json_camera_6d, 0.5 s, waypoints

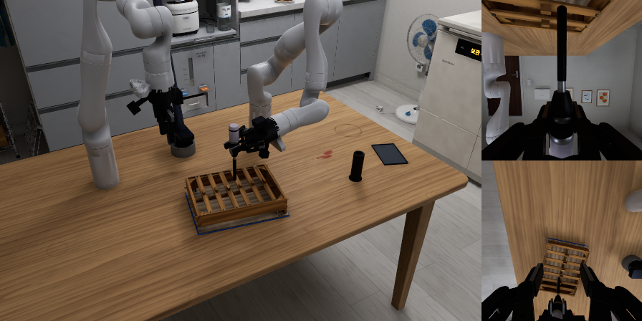R -209 -80 1246, 3 84 55, -48 -47 74, 56. L -21 -45 1372, -86 41 -30, 48 47 -74, 31. Camera 955, -1 -84 -55
{"right": {"position": [-0.209, -0.080, 1.246], "rotation": [-0.876, 0.286, -0.389, -0.481, -0.468, 0.741], "gripper": 0.056}, "left": {"position": [-0.021, -0.045, 1.372], "rotation": [0.162, 0.779, 0.606, 0.483, 0.473, -0.737], "gripper": 0.031}}

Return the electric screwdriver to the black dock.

{"right": {"position": [-0.296, -0.048, 1.218], "rotation": [-0.877, 0.279, -0.391, -0.479, -0.469, 0.742], "gripper": 0.056}, "left": {"position": [-0.021, -0.045, 1.372], "rotation": [0.163, 0.779, 0.605, 0.482, 0.472, -0.738], "gripper": 0.000}}
